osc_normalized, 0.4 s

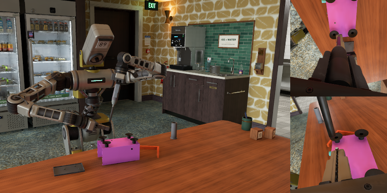R 376 -51 944, 9 93 -36, 100 -8 4, 2. L 373 5 1124, 1 -26 -97, 89 -44 12, 32. Base. Camera 1692 -629 1411, -83 52 -20, 53 85 2

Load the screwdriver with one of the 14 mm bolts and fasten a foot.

[0.000, 0.000, 0.000, 0.000, 0.000, 0.000, 1.00, 0.008, -0.025, -0.108, 0.000, 0.000, 0.000, 0.60, 0.000, 0.000, 0.000]
